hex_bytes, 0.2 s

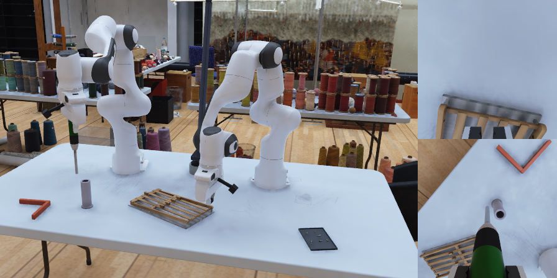R -502 454 1570, 0 100 0, -54 0 84, 32. L 17 720 1517, -1 100 0, -39 -1 -92, 11. Camera 808, 1 30 95, 100 -2 0

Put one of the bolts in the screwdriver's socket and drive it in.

8027FC7FF800800801FEDA277C1814812800731DE1
